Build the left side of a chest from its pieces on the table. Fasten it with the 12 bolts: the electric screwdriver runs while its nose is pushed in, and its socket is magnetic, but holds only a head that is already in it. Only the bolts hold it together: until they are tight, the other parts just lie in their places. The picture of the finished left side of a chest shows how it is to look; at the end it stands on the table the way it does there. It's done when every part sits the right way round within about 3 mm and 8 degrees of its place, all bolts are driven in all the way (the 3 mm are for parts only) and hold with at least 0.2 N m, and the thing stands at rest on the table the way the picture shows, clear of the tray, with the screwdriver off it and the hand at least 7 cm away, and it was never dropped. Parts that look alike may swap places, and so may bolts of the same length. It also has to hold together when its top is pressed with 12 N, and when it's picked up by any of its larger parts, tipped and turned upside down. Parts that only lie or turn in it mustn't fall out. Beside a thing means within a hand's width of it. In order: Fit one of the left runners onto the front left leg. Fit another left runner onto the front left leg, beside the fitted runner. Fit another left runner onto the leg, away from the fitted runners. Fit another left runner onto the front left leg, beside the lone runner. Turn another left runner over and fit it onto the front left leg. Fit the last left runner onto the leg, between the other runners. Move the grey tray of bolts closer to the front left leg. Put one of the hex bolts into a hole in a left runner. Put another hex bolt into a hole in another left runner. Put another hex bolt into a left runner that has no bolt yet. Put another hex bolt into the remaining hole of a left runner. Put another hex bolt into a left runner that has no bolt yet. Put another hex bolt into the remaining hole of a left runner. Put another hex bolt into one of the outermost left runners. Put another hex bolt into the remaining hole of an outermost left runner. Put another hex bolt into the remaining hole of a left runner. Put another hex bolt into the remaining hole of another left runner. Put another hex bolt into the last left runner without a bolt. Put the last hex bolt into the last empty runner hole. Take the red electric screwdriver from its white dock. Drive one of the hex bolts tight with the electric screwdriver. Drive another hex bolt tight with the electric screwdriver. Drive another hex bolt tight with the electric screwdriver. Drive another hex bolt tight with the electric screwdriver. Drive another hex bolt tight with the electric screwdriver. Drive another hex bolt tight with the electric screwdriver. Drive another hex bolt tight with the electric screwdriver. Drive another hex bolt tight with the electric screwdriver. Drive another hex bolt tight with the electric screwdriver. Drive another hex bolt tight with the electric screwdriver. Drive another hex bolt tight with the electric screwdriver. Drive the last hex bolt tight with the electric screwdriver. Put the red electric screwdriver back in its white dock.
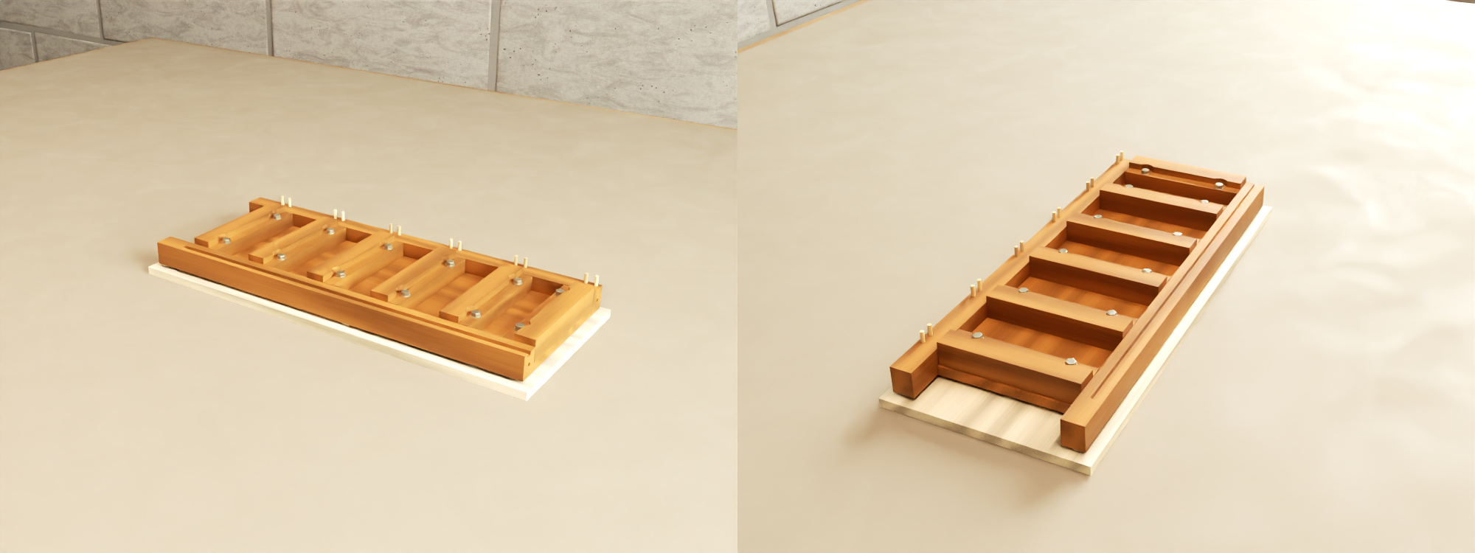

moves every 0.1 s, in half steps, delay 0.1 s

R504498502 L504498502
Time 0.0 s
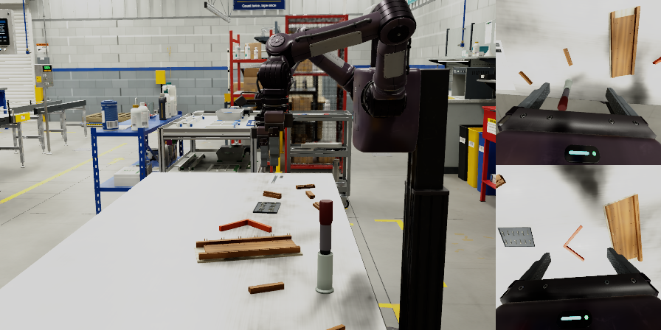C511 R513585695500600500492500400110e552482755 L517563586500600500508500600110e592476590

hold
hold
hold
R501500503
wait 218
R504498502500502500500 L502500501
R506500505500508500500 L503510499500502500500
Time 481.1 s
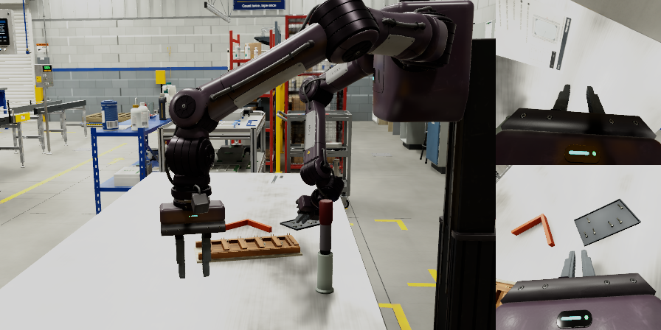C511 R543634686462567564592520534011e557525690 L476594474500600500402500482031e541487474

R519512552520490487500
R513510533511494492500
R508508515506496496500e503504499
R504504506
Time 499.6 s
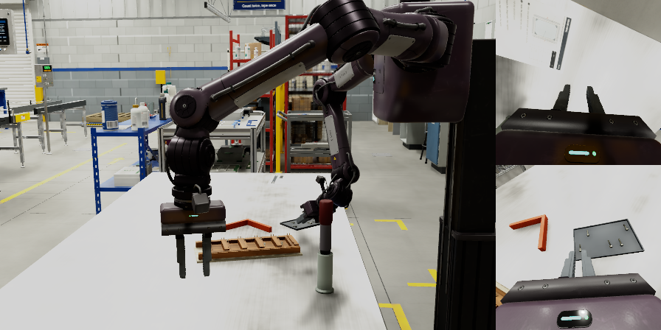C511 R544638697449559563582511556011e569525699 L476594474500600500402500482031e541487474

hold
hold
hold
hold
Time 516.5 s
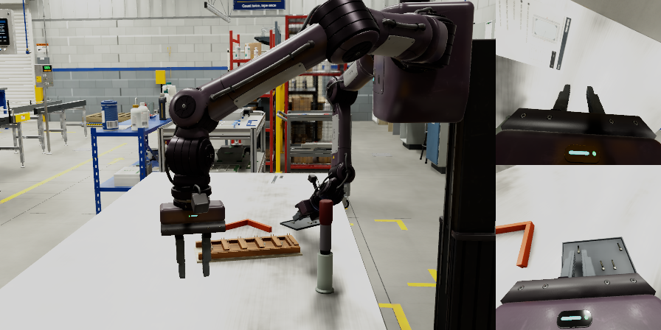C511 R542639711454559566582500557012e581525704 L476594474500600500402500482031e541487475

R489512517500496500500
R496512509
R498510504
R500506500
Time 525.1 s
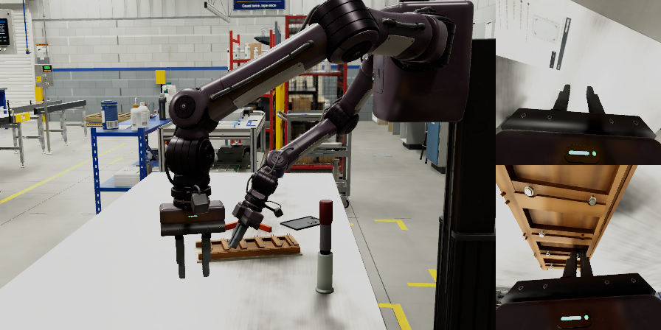C511 R486638633453587485538504407006e577546685 L476594474500600500402500482031e542487474

hold
hold
hold
hold
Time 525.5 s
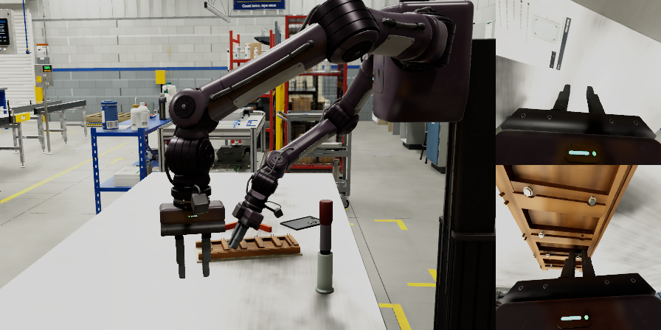C511 R486638633453587485538504407011e577546685 L476594474500600500402500482031e542487474

hold
hold
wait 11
R501496503
R501494503
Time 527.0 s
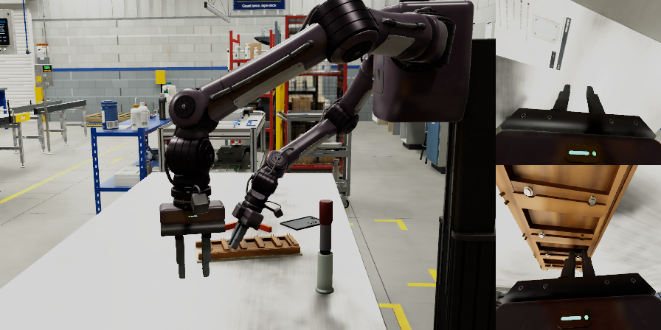C511 R486638633454587485538504407011e577546685 L476594474500600500402500482031e542487474

R501488503
R503484504
R510482507504496502500
R518480513508492502500
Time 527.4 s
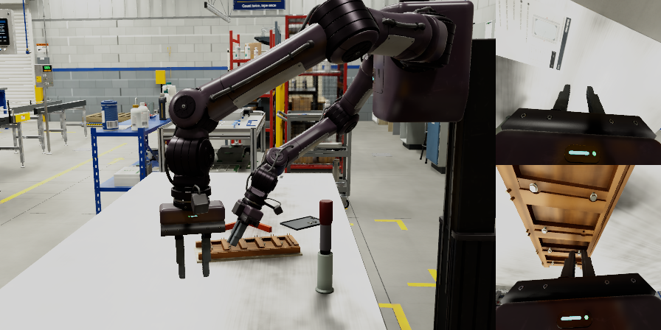C511 R486635634453587485538505408011e577545686 L476595474500600500402500482031e542487474

R529482527517488502500
R538486541526482502500
R551490556534474503500
R562492568541466502500
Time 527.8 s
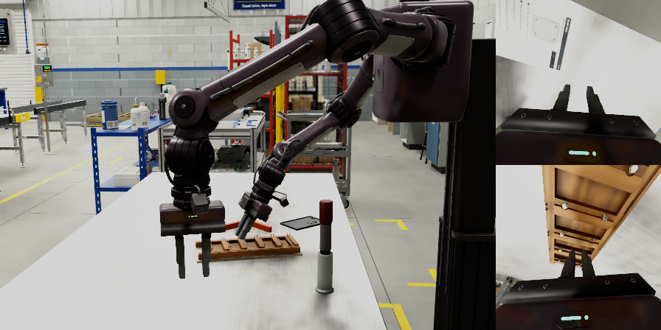C511 R493632641453588494549520415011e580542692 L476595474500600500402500482031e542487474

R570496574547464500500
R574498576547464500500
R578500578548462497500
R579500581549462495500
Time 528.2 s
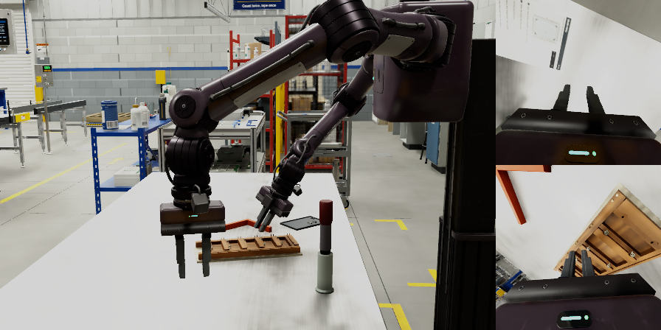C511 R509631657453587512569545443011e587532702 L476594474500600500402500482031e542487474

R579504581548464492500
R579506579549464491500
R579506576550464489500e506474514
R576504577549466486500
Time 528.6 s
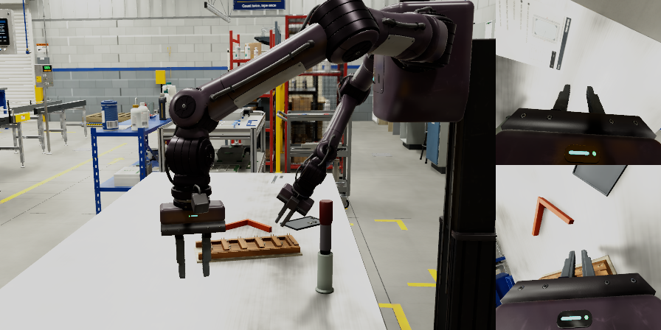C511 R527632674453583531583553485011e592523708 L476594474500600500402500482031e541487475

R574504576550466484500
R576506573551468483500
R575508574550470480500
R574510576548470479500
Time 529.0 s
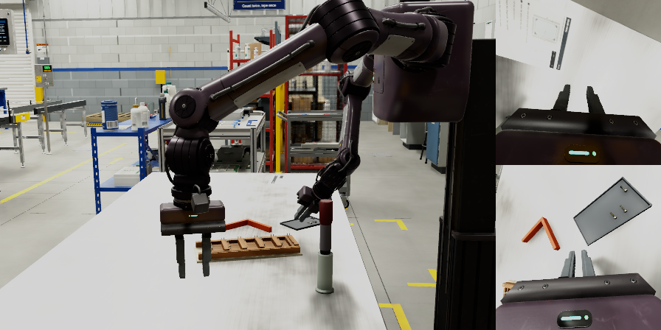C511 R543633691454574549589539525011e592521709 L476594474500600500402500482031e541487475

R570512570545472480500
R565512563543476481500e499532484
R554512549536480482500e511532486
R542510536528486485500
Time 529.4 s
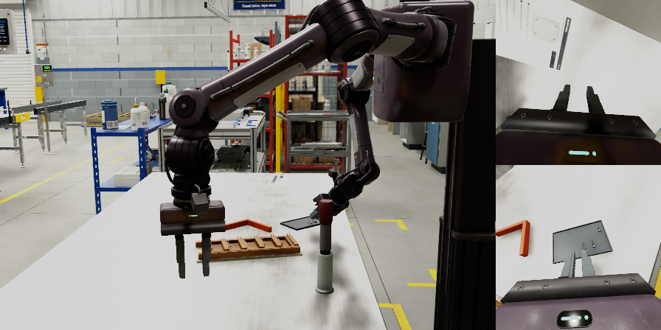C511 R558636706453563562585512552011e591525707 L476594474500600500402500482031e541487475

R526508524518492491500
R514508511509496495500
R508506506
R504502502
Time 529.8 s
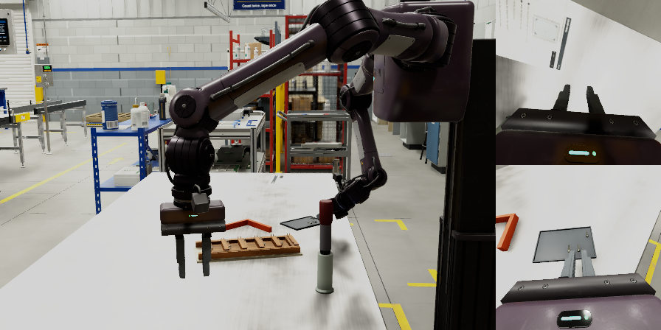C511 R563638710454559566582500557011e592530705 L476594474500600500402500482031e541487475

hold
hold
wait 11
R498502504
R493504510
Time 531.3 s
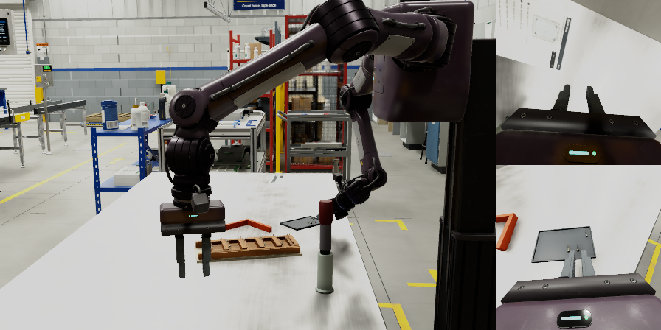C511 R563638711454559566582500557011e592530704 L476594474500600500402500482031e541487475

R489506517
R485512522
R487514518
R494514513
